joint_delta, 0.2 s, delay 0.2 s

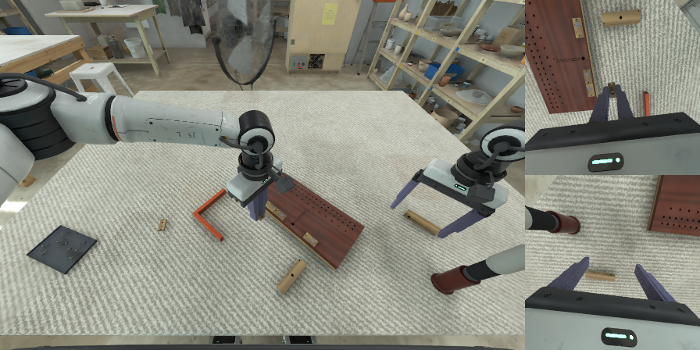R joints 100 78 -111 105 -90 79 -107, 403 -424 83, -1 1 -100, 73 69 0, 109. L joints 94 14 -104 96 -86 77 -51, 416 13 87, -2 0 -100, -74 67 1, 16. Torso joints 330. Base. Head 0 48. Camera 149 0 537, 67 0 -74, 0 -100 0

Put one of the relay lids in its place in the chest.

R471493501377512470390500 L479388511363503506455493 T501
